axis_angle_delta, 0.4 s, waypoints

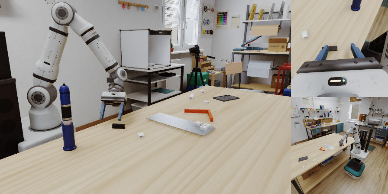R 152 -363 805, -63 -31 -71, -45 90 0, 72. Base. Camera -544 -1025 1147, 80 54 -25, 56 -83 0

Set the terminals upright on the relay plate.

position: 1.4 -2.9 -0.7
base: 0.0 0.0 0.0
